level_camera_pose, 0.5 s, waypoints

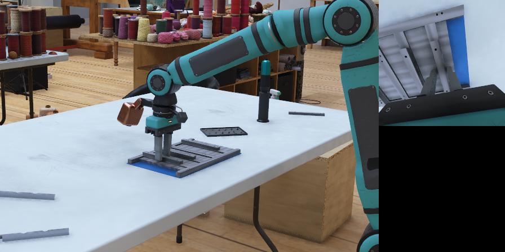R -65 543 1762, -1 100 0, -60 0 -80, 27. Base. Camera 572, 1 25 97, 100 -2 0
R484636690499600500440500420027 B500500500

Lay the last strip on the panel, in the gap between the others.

R484632690499600500439500420026
